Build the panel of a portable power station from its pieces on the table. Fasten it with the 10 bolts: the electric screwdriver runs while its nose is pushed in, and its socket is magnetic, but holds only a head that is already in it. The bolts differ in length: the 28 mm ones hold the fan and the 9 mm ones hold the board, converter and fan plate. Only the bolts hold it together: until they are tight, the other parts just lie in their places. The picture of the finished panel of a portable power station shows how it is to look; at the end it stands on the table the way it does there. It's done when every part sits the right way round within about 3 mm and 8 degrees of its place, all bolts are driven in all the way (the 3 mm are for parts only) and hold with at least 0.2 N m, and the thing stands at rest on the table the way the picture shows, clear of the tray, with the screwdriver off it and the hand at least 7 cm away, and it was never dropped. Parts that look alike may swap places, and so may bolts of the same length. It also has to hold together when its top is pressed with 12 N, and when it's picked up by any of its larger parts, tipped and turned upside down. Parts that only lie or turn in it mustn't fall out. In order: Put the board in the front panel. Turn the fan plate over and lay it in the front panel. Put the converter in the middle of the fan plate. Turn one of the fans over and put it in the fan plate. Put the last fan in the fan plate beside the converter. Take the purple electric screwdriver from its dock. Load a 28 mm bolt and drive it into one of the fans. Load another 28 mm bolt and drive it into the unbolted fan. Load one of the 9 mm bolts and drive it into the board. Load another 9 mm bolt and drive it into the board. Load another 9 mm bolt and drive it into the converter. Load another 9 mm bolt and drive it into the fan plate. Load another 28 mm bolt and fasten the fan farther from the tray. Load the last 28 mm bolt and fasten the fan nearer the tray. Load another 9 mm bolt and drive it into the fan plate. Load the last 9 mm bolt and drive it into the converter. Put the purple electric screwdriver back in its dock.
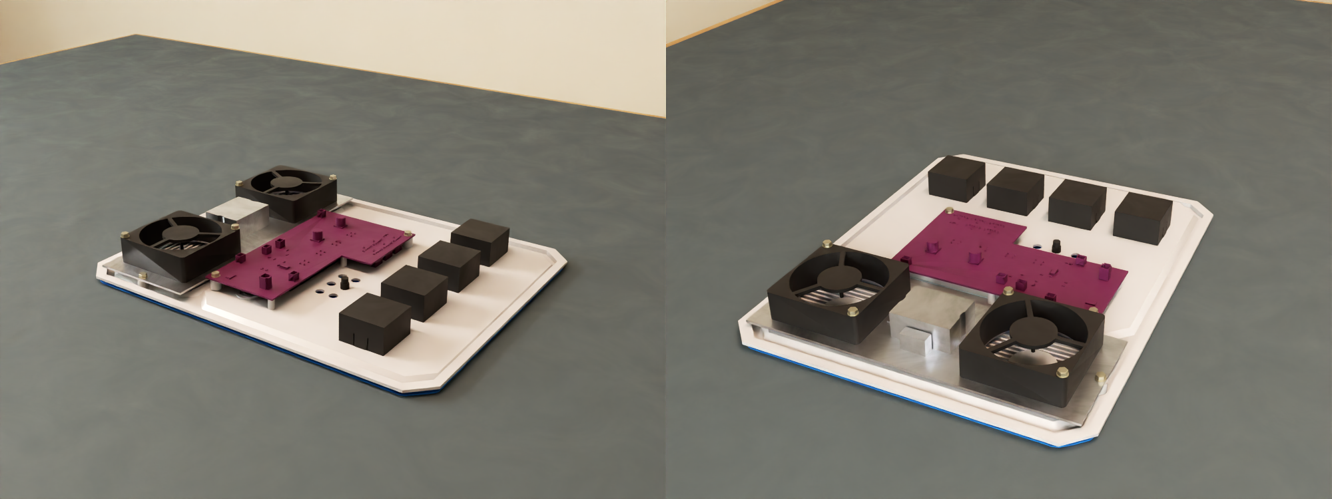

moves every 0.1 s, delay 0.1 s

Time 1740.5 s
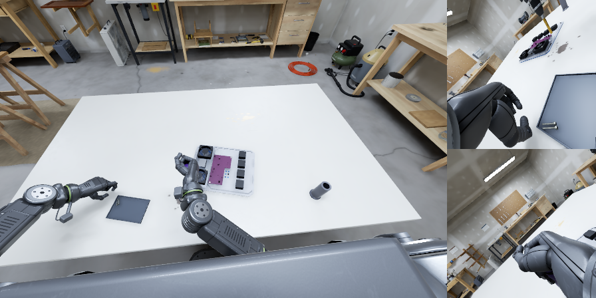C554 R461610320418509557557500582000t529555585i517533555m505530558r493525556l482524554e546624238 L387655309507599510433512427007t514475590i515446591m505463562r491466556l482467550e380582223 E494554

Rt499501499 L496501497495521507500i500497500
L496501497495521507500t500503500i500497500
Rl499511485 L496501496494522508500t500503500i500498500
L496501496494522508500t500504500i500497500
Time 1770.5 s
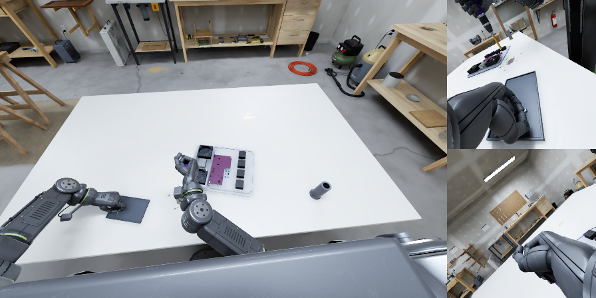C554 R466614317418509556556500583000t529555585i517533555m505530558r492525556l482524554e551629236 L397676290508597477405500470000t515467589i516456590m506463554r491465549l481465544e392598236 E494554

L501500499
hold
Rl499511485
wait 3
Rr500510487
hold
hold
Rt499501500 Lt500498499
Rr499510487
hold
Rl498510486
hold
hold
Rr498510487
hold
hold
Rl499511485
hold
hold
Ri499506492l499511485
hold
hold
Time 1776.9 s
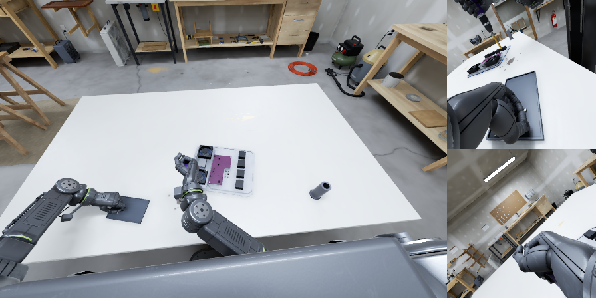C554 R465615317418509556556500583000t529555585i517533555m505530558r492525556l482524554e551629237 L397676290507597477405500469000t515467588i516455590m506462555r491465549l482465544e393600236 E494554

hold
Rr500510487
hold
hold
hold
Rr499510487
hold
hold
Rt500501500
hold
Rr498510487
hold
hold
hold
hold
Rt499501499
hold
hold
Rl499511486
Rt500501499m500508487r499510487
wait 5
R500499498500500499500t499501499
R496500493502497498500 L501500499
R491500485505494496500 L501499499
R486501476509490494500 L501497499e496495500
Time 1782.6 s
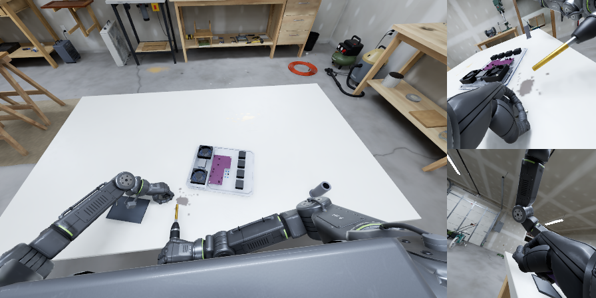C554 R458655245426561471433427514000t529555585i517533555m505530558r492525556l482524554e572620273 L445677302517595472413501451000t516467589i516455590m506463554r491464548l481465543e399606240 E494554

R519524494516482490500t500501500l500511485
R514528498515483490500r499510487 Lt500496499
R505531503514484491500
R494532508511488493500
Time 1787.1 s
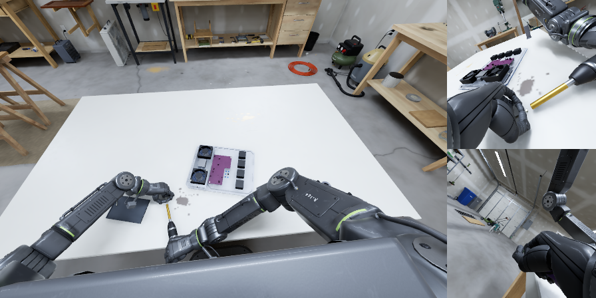C554 R458675249445578471425438478000t529555585i517533555m504531558r493525556l482524554e552610290 L445677302517595472413501451000t516466589i517456590m506463553r491463547l481465543e400607239 E494554

Rr498510487
hold
hold
hold
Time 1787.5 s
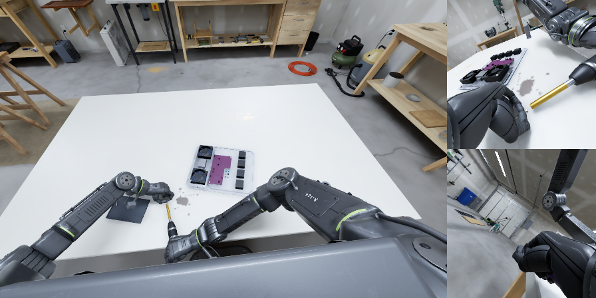C554 R458675249445578471425438478000t529555585i517534555m504531558r492525556l482524554e552610290 L445677302517595472413501451000t516466589i516456590m506463553r491463547l481465543e400607239 E494554

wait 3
Lt499496498
Rl499510485
hold
hold
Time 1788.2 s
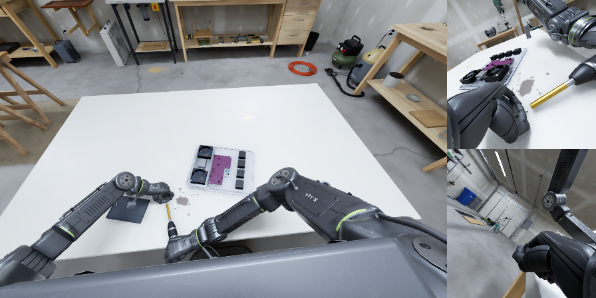C554 R458675249445578471425438478000t529555585i517534555m504531558r492525556l482524554e552610290 L445677302517595472413501451000t515466589i516456590m506463553r491463547l481465543e400607239 E494554

hold
hold
Lt500497499r500501500
Lm500500501r500501501
Rm500507487 Lm500500502l501500501
Li500502499r500500501
Lr500500501
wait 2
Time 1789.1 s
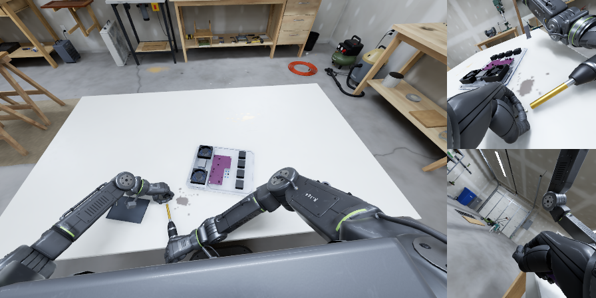C554 R458675249445578471425438478000t529555585i517534555m505531558r492525556l482524554e552610290 L445677302517595472413501451000t515466589i516455590m506463555r492464549l482465544e400607239 E494554

hold
Ri499506493
hold
Rr499510487
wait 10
Rt500500501
hold
Ri500506494
Rt500500499
Rt500501499
hold
hold
Rt499501499
hold
hold
hold
hold
hold
hold
Lt499497499
hold
hold
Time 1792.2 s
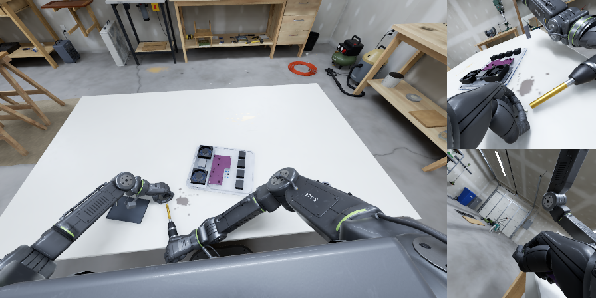C554 R458675249445578471425438478000t529555585i517534555m505531558r493525556l482524554e552610290 L445677302517594472413501451000t515466589i516455590m506463555r492464549l482465544e400607239 E494554

hold
L500502499
hold
L500501499
Ri499506493l499511486
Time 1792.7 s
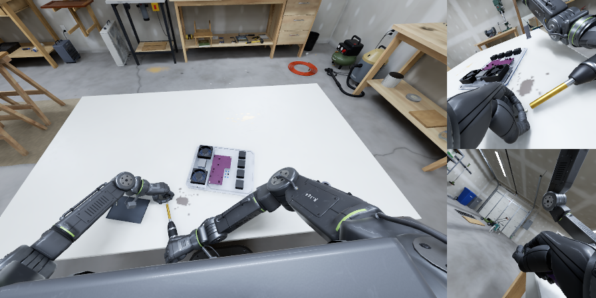C554 R458675250445578471425438478000t529555585i517534555m505531558r493525556l482524554e552610290 L445677302517594472413501451000t515466589i516455590m506463555r492464549l482465544e400607239 E494554

hold
L500502499
hold
L500501499
Rr499510486 Li500503500
hold
Rl500511485 L500502499
hold
R501500500l499510485 L501501499
R500502502e500503497 L501500499
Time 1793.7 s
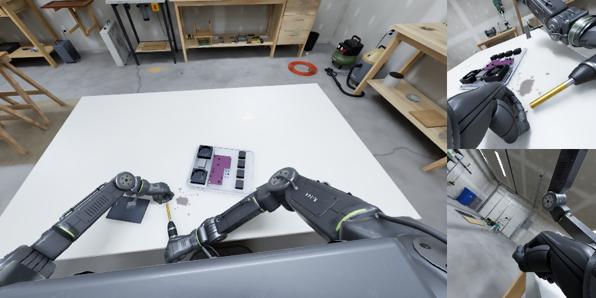C554 R458675249445578471425438478000t529555585i517534555m505531558r493525556l483524554e552610290 L445677302517595472413501451000t515466589i516455591m506463555r492464549l482465544e400607239 E494554

R500504503 L501499499
R499505504
R500504504
R499503504
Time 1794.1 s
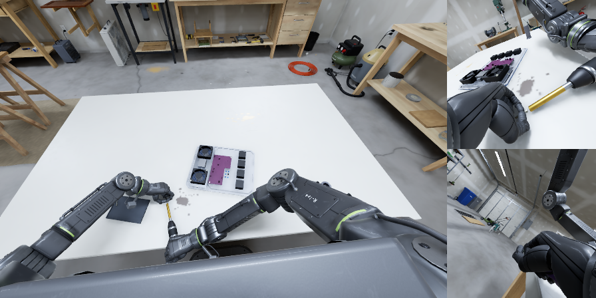C554 R457677250445578471425438478000t529555585i517534555m504531558r493525556l482524554e552610289 L445677301517594472413501451000t515466589i516456591m506463555r492464549l482465544e400607239 E494554

Rm501507486
R499500503 L500500499
R500500503 Lt501496498i501503498
R500499504t500500501e501501499 Lt501495498m500500499r500500499l500500499
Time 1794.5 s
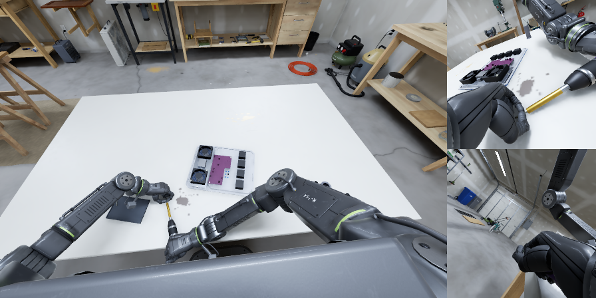C554 R457678251445578471425438477000t529555585i517534555m505531558r493525556l482524554e551610289 L445677301517594472413501451000t514466589i516456591m506463555r492464549l482465544e400607239 E494554

R499500504
R499500504m500507486
R499500504 Lm500500499r500499499
R499500505t500501499i500506493 Lt501496498
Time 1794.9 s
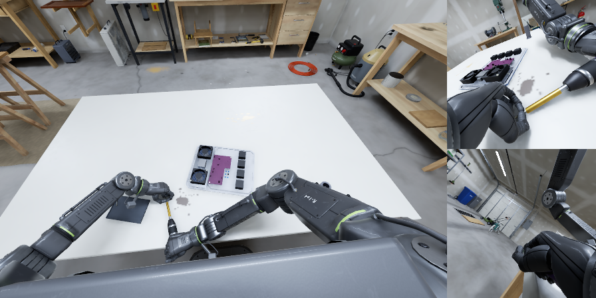C554 R456678252444578471425438477000t529554587i517534555m505531558r493525556l482524554e551611288 L445677302517595472413501451000t514466589i516455591m506463554r492464548l482465543e400607239 E494554

R499499505
R499499505
R499499505m499507487
hold
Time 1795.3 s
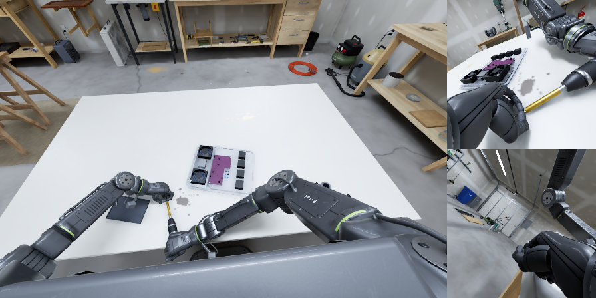C554 R456678253444578472425438477000t529555586i517534555m505531558r493525556l482524554e551611288 L444677302517595472413501451000t514466589i516455591m506463553r492463547l482465543e400607239 E494554

Rt499501499
R499498502
hold
R500497502
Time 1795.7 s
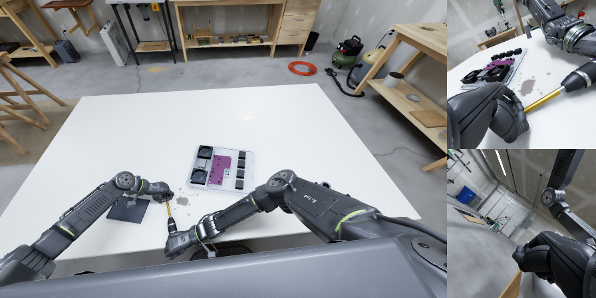C554 R456678254444578472425438477000t529555586i517534555m505531558r493525556l482524554e551611288 L444677302517595472413501451000t514465589i516454591m506463553r492463547l482465543e400607239 E494554

Ri499506493
R502498502500499500500
R502500502
R501500502
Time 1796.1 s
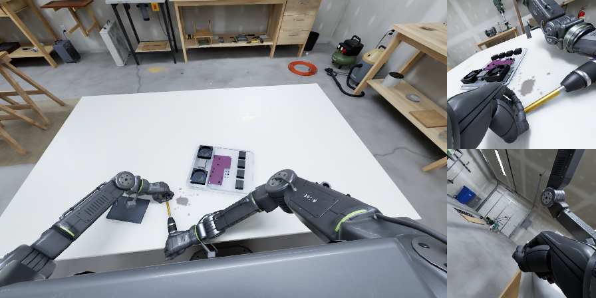C554 R456678254444578472425438478000t529555585i517534555m505531558r493525556l482524554e551611288 L444677302517595472413501451000t514465589i516454591m506463553r492463547l482465543e400607239 E494554

R500501501
R500499499
R501499498 Li500505498
R502498497
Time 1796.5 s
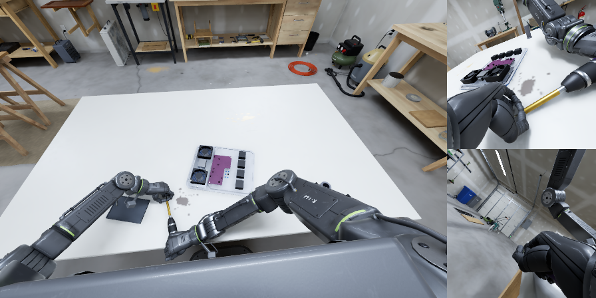C554 R456678253444578472425438477000t529555585i517534555m505531558r493525556l482524554e551611288 L444677302517595472413501451000t514465589i516454591m506463553r492463547l482465543e400607239 E494554

R502498497 Lt502497499
hold
hold
hold
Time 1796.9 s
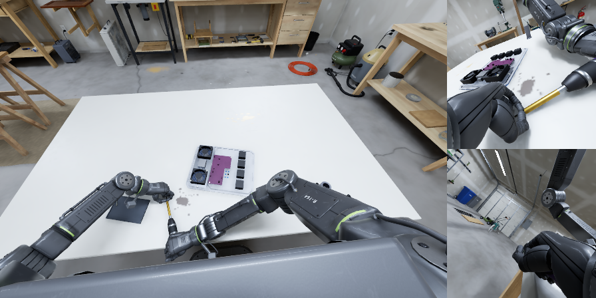C554 R456678253444578472425438478000t529555585i517534555m505531558r493525556l482524554e551611288 L445677302517594472413501451000t514465589i516455591m506463553r492463547l482465543e400607239 E494554

Rr498510487
R501499499
hold
Rl500511485
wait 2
Rr499510487
hold
Lt501498499i500503499
R501499498 Lt500499500i500501500
R502499497 Lt500501500i500499500
R502498497l499510485 Lt500502500i500498500
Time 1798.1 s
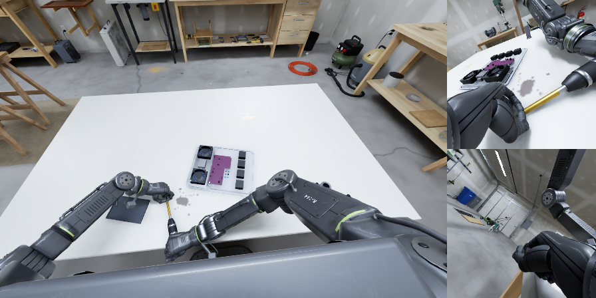C554 R456678252444578471425438477000t529555585i517534555m504531558r492525556l483524554e551611288 L445677302517594472413501452000t514466589i516455591m506463553r492463547l482465543e400607239 E494554

R503498496r499510487 Lt500503500i500497500
R503497495i500506493 Lt500502500
R504496495
R504495494 Lt500501500
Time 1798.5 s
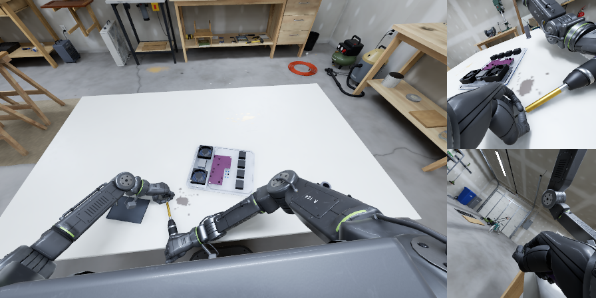C554 R457677251444578471425438477000t529555585i517534555m505531558r492525556l482524554e552611288 L445677301517594472413501452000t514468589i516452591m506463553r492463547l482465543e400607239 E494554

R504495494
hold
hold
hold
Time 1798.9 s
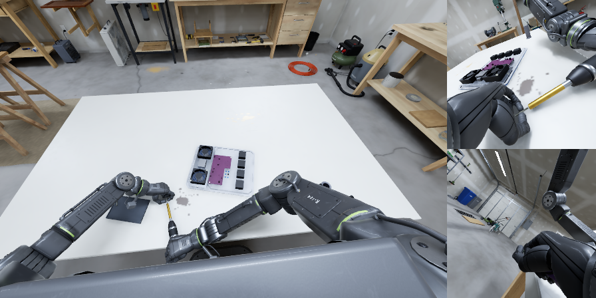C554 R458676250445578471425438477000t529555585i517534555m505531558r492525556l482524554e554611288 L445677301517594472413501452000t514468589i516452591m506463553r492463547l482465543e400607239 E494554

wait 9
Rr500510487
hold
hold
hold
hold
Rr499510487l499510485
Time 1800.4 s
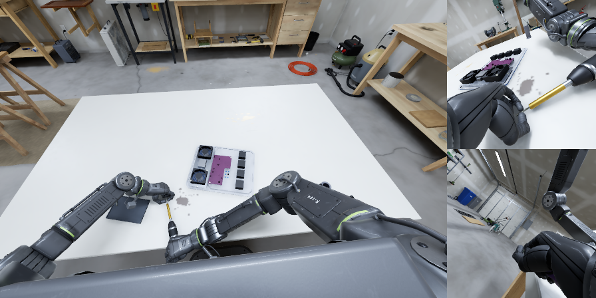C554 R458676250444578471425438477000t529555585i517534555m505531558r493525556l482524554e554611288 L445677301517594472413501452000t514469589i516452591m506463553r492463547l482465543e400607239 E494554

hold
hold
Rr498510487
hold
hold
hold
Li499500500
hold
hold
Lt500499500
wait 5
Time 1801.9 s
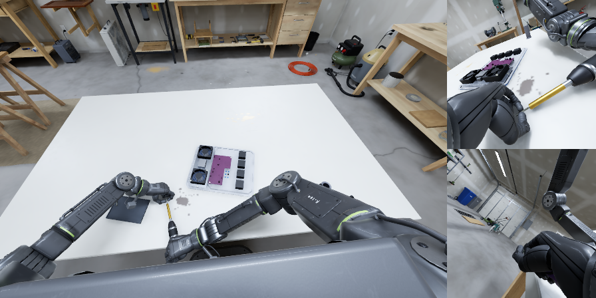C554 R458676250444578471425438477000t529555585i517534555m505531558r492525556l482524554e554611288 L445677301517594472413501452000t514468589i515452591m506463553r492463547l482465543e400607239 E494554

hold
Li500501501
hold
hold
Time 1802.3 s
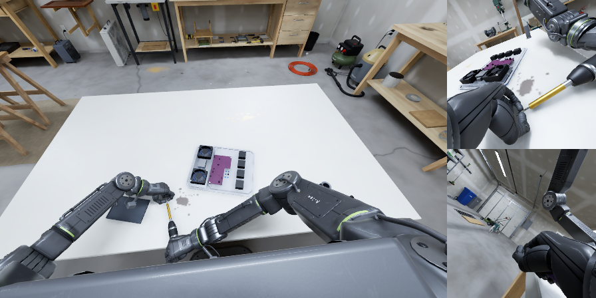C554 R458676250444578471425438478000t529555585i517534555m505531558r492525556l482524554e554612288 L445677301517594472413501452000t514468589i515452591m506463553r492463547l482465543e400607239 E494554

hold
hold
hold
Rr499510486 Li500499499
Rt500500499
hold
hold
hold
hold
Rl499511485 Lt500501501
Rt500501500
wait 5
Rt500501500
hold
hold
hold
Rt499500500
Rr499510487
Lt500501500
hold
hold
hold
Rl500511485
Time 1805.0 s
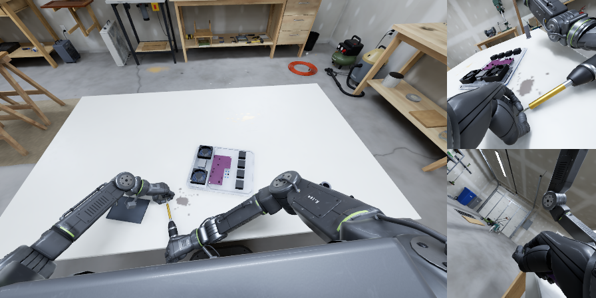C554 R458676250444578471425438477000t529555586i517534555m505531558r493525556l482524554e554612288 L445677301517594472413501452000t514468589i515452591m506463553r492463547l482465543e400607239 E494554

hold
hold
hold
Rt500501499
Rl499510485
Lt500500501
hold
Rt499501499
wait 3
R503496495 Lt500502500i500499500
R506492488 Lt500501500i500500501
R510482483499502501500 L501497499t499501500
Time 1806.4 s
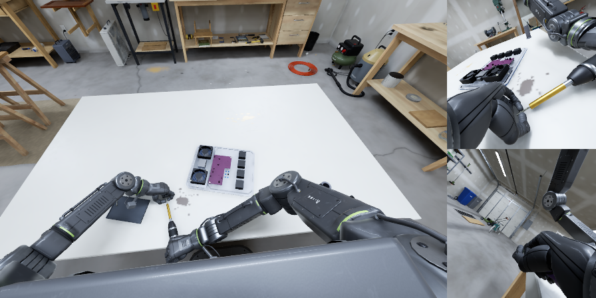C554 R458676249445578471425438477000t529555585i517534555m505531558r493525556l482524554e554612288 L445677301517594472413501452000t514468589i515451591m506463553r492463547l482465543e400607239 E494554

R515470483496504501500t500501500l499510485 L501492499t499501500
R517457489492507503500 L501486502i500499500
R518447497489509504500 L501481505t501502501i500498500m500501504r500502503l500501501
R515445508486512505500 L500478511t501502501m500500505r500501503l500502505
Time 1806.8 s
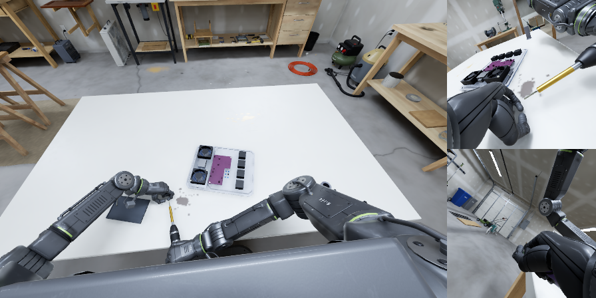C554 R462667245442576470425436484000t529555585i517534555m505531558r493525556l482524554e563613285 L445675302516595472413501452000t514469589i515451591m506463553r492464547l482465543e400606239 E494554

R510447519483513505500 L499477516r500501504
R504454529482514506500 L500477522501498500500m499500505l500501502
R500459537481515506500 L503477526501497501500t500501500m499500504l500500501
R497464543482515506500 L507480530502495501500m500501504r500500502l501500501
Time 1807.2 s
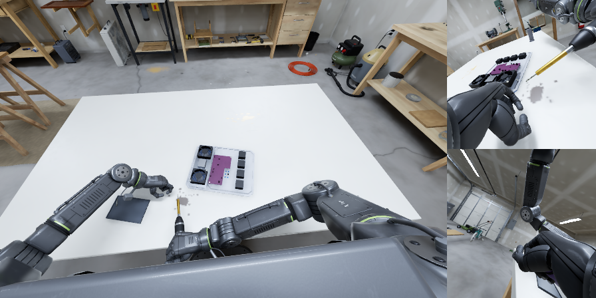C554 R464651251434567465427432506000t529555586i517534555m505531558r493525556l482524554e576613283 L444668307517595472413501451002t515471590i515450591m505463559r492465551l482467547e398604241 E494554

R496465546482515506500t499500500 L512483533504493502500m500500502l500500502
R497466549482515506500 L516487533505492502500
R497466551482516506500 L518489534506490502500r500500502l500500502
R499467553482516506500 L520491534506490502500
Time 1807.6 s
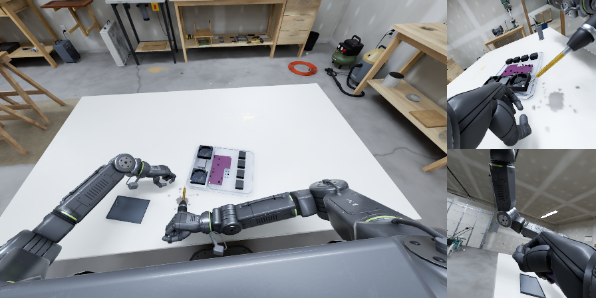C554 R462640265425556464434432531000t529555586i517534555m504531558r493525556l482524554e580611283 L447663317517596477416501445002t515472590i515449592m505464562r492465553l482467549e400604246 E494554

R500468556482516506500 L520491533506489502500
R501470557482515506500t500501499 L520491533506489502500r500501501
R502471559482515506500 L520492533506489502500
R503472560482515505500 L520492533506489502500
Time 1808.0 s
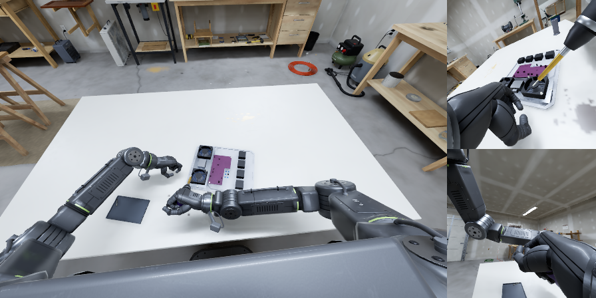C554 R462630282417544466445437555000t529555586i517534555m504531558r493525556l482524554e583611282 L453661328517597484423503436002t515472590i515449592m505463562r492465555l482467550e404606251 E494554

R505473561483515505500 L520492533506490502500
R506475561483515505500 L520491533507490502500
R508477563483515505500 L520491533507490502500
R509479563483515505500 L520491533507489502500
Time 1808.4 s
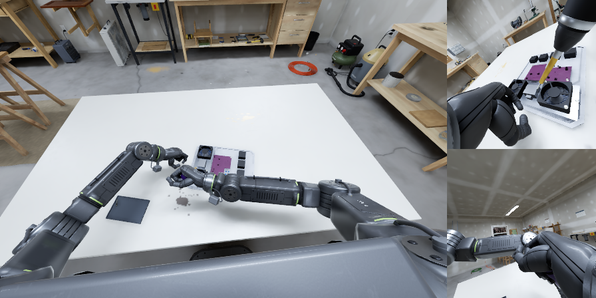C554 R462622301410533472458447573000t529555585i517534555m504531558r493525556l482524554e583610282 L459659338516598491430505428002t515472590i515449592m505463562r492466555l482467550e409607257 E494554

R509480564484514505500 L520491533506489502500
R510481564484514505500 L520491533506489503500
R511482564484514504500 L520491532506489503500
R513485564484514504500 L520492532506489502500
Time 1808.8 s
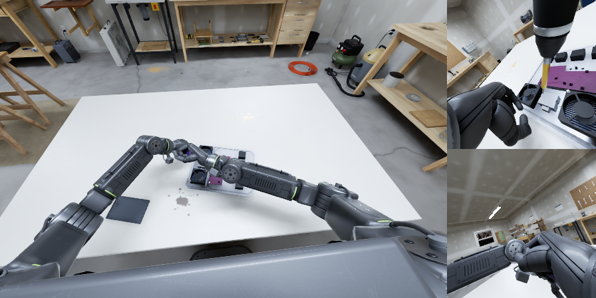C554 R464615321405524480471460587000t529555585i517534555m504531558r493525556l482524554e581613280 L464656349514599499439508421002t515472590i515449592m505463562r492466555l482467550e415608262 E494554

R515487564484514504500 L520491532507489502500
R517490564483515504500 L520491533507489502500
R517491564483514504500l499511485 L519492533506489503500
R517493564483514504500 L519493532506490503500
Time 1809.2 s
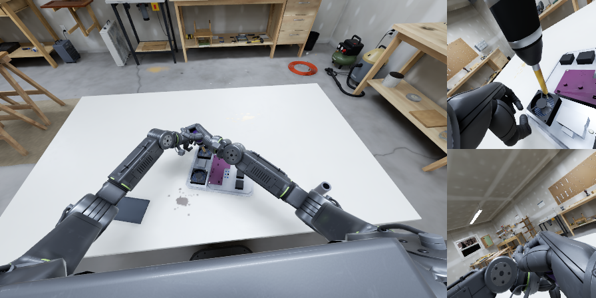C554 R468610341402516489486475596000t529555585i517534555m504531558r493525556l482524554e572618275 L470654360512599507448512415002t515472590i515449592m505463562r492466555l482467550e422609268 E494554

R518493563484514504500 L518493529506491502500
R517495558485513503500e476493517 L516496526505492502500
R516498551487512503500e484490520 L514499522505493502500
R513503540490509502500 L511504517504494502500
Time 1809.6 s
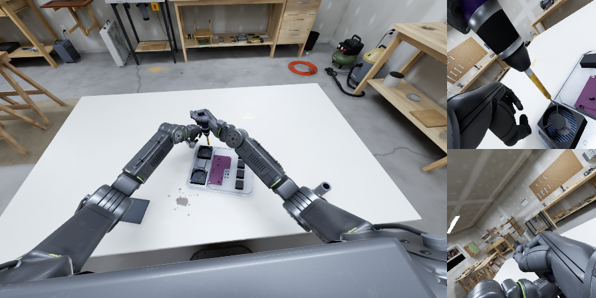C554 R473608360401511500499491600000t529555585i517534555m504531558r493525556l482524554e563618278 L475652369509599513456516411002t515472590i515449592m505463562r492466555l482467550e430608274 E494554

R510508528493507501500m500508487 L508507511
R506511516 L505509506
R503512507 L502510502501498500500
R501509502 L500508500
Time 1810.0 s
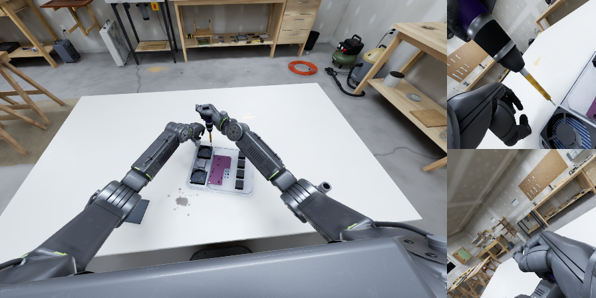C554 R476610369401509506506499600000t529555585i517534555m504531558r493525556l482524554e562615282 L477654373507598516460517410002t515472590i515449592m505463562r492466555l482467550e436607277 E494554

L500505499
R500502499499501499500
R500500499
hold
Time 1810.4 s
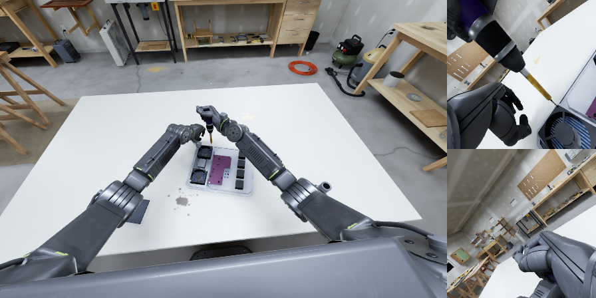C554 R476612370401509507507499600000t529555585i517534555m504531558r493525556l482524554e562615283 L477656374507598516461518410002t515472590i515449592m505463562r492466555l482467550e437608277 E494554

Rl500511485
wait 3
Rm501507487
hold
hold
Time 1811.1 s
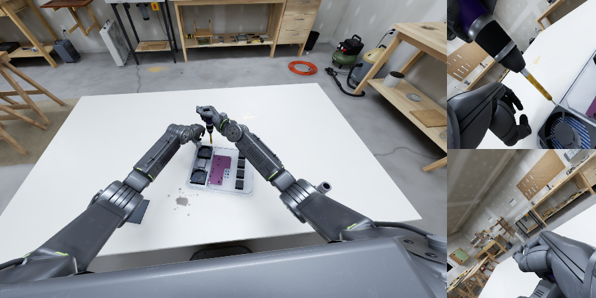C554 R476612370401509507507500600000t529555585i517534555m505531558r493525556l483524554e561615282 L477656374507598516461518410002t515472590i515449592m505463562r492466555l482467550e437608277 E494554

Rt499501499l499511485
hold
Ri499506493
hold
Rm500508487r498510487
Rt500501500
hold
hold
Rl498510486
hold
Rr499510487
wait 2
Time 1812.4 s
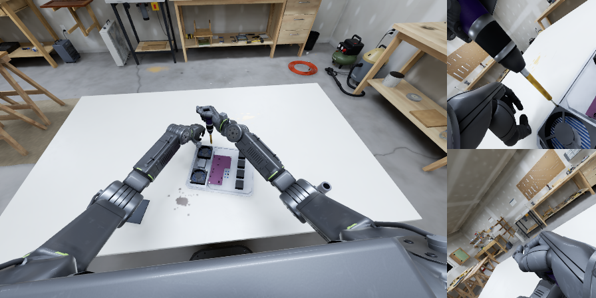C554 R476612370401509507507500600000t529555586i517534555m505531558r492525556l482524554e561615282 L477656374507598516461518410002t515472590i515449592m505463562r492466555l482467550e437608277 E494554

hold
Rl500511485
hold
Rm499507487
Rr499510487
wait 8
Rt499500499r500510487
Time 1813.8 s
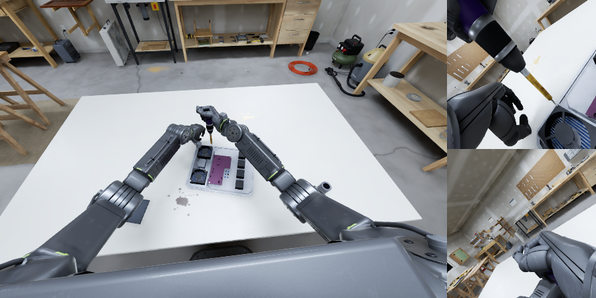C554 R476612370401509507507500600000t529555586i517534555m505531558r492525556l482524554e561615282 L477656374507598516461518410002t515472590i515449592m505463562r492466555l482467550e437608277 E494554

hold
hold
hold
Rt500501500i500506493
Rr499510487
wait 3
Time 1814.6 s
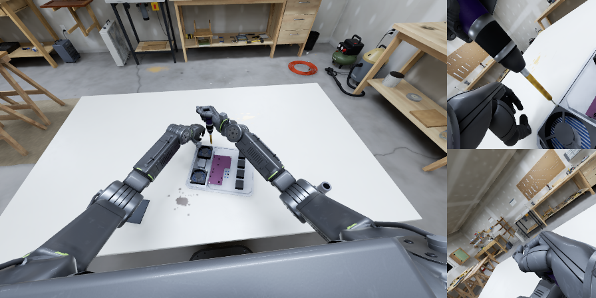C554 R476612370401509507507500600000t529555585i517534555m505531558r493525556l482524554e561615282 L477656374507598516461518410002t515472590i515449592m505463562r492466555l482467550e437608277 E494554

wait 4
R500500499r498510487
hold
hold
R500501498
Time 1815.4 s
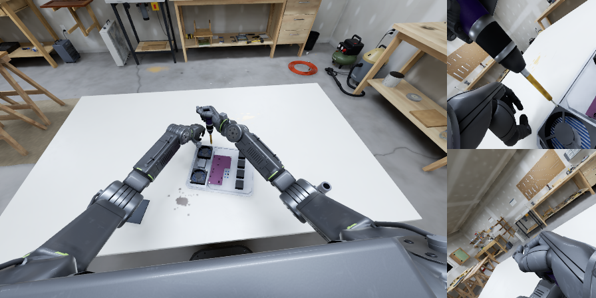C554 R476613370401509507507500600000t529555585i517534555m505531558r492525556l482524554e561615283 L477656374507598516461518410002t515472590i515449592m505463562r492466555l482467550e437608277 E494554

Rl499510486
R501501498
R501501499
R501502499r499510487
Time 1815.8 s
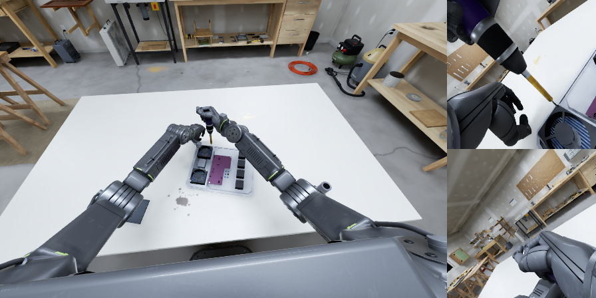C554 R476613370401509507507500600000t529555585i517534555m505531558r492525556l482524554e561615283 L477656374507598516461518410002t515472590i515449592m505463562r492466555l482467550e437608277 E494554

R500503499
R500498498
hold
Rt500501500
